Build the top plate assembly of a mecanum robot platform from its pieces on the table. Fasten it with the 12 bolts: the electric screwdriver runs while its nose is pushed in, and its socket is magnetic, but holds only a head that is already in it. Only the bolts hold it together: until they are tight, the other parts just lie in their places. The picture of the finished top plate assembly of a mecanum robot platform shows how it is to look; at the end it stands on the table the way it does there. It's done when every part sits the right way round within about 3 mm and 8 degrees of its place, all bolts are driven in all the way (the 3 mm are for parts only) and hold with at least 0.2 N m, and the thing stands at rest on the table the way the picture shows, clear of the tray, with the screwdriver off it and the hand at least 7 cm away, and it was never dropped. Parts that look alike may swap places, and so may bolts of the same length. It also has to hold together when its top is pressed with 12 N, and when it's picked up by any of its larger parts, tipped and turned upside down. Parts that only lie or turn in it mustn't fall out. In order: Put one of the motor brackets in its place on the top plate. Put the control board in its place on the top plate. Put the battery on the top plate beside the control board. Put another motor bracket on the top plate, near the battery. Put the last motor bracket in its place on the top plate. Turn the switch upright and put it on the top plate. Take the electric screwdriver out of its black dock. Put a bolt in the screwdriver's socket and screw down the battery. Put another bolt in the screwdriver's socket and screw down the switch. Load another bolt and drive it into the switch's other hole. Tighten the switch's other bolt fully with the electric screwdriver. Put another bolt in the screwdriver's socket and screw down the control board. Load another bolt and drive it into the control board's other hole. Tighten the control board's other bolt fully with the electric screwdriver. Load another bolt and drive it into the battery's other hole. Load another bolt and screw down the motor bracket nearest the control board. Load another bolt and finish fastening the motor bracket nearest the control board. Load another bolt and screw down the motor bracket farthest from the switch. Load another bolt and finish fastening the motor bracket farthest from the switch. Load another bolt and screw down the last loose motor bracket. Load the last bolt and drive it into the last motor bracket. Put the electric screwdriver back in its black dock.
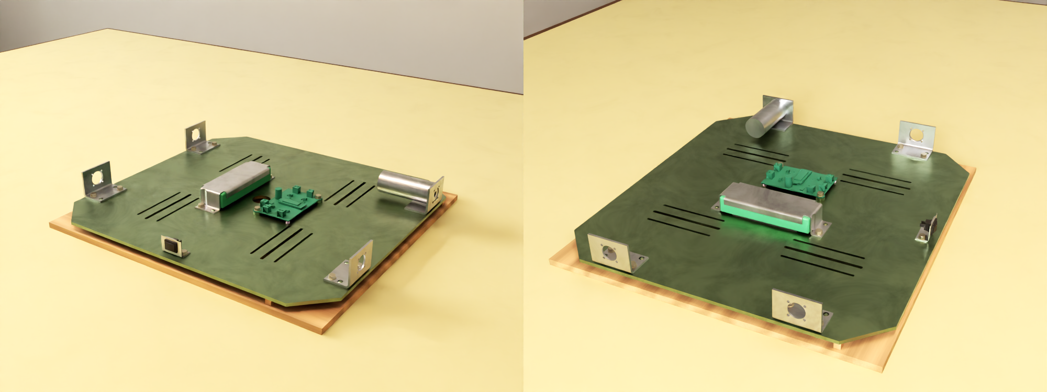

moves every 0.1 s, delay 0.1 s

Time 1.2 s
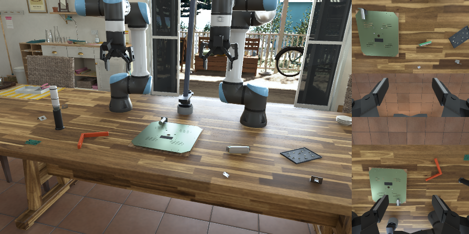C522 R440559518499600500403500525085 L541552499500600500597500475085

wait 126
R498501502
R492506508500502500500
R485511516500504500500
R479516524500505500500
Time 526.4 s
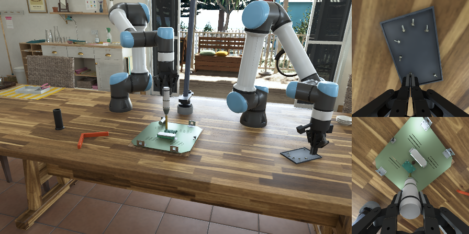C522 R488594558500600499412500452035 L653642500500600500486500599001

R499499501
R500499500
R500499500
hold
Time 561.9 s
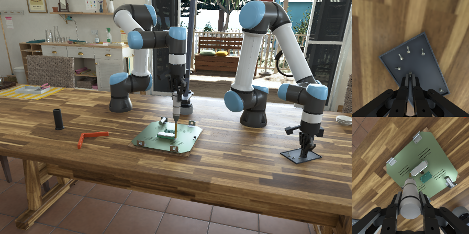C522 R502592530499600499447501585035 L641644497500600500508500600004

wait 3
R500501500
R500503500
R500504501
R499504501
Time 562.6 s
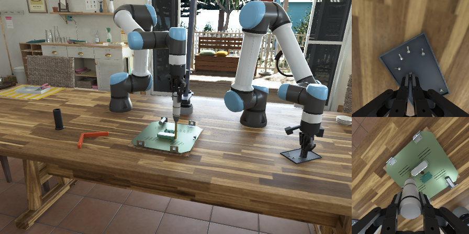C522 R502593530499600499447501585035 L641644497500600500508500600004

R500504501
R500504501
R500504501
R499504501
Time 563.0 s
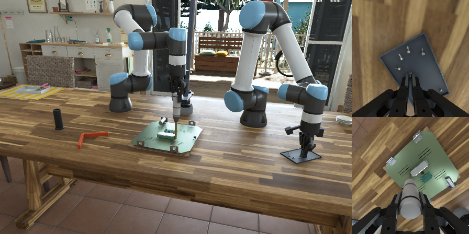C522 R502593531499600498447501585035 L641644497500600500508500600004

R499505501
hold
R499505500
hold
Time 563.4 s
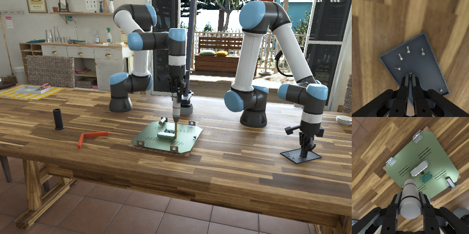C522 R502594531499600498447501585035 L641644497500600500508500600004

R499505500
R500505500501500501500
hold
R500505501
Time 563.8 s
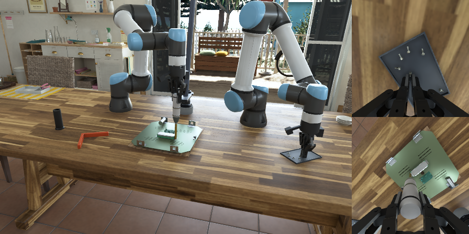C522 R502594530499600498447501585035 L641644497500600500508500600004

R500505501
hold
R499505501
R499506501
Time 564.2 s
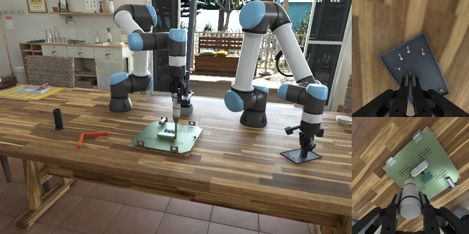C522 R502594531499600498447501585035 L641644497500600500508500600004

hold
hold
hold
hold
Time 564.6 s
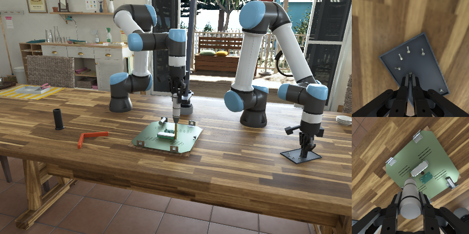C522 R502594531499600498447501585035 L641644497500600500508500600004

hold
hold
hold
hold
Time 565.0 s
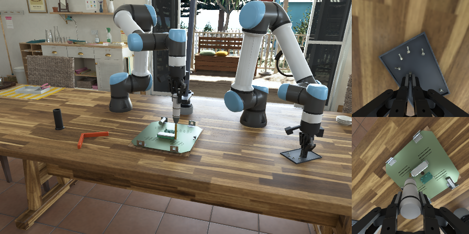C522 R502594531499600498447501585035 L641644497500600500508500600004

R500506501
hold
hold
hold
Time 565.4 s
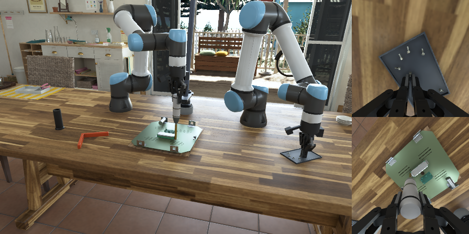C522 R502595531499600498447501585035 L641644497500600500508500600004

hold
hold
hold
hold
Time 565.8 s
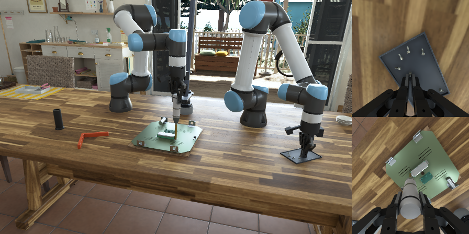C522 R502595531499600498447501585035 L641644497500600500508500600004

R499506501
hold
hold
hold
hold
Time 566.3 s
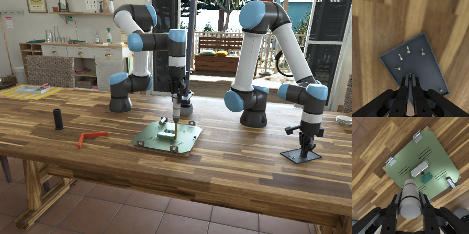C522 R502595531499600498447501585035 L641644497500600500508500600004

hold
R500505501
R500503501 L500501499500499500495
R499502500
R499501500 L500501500
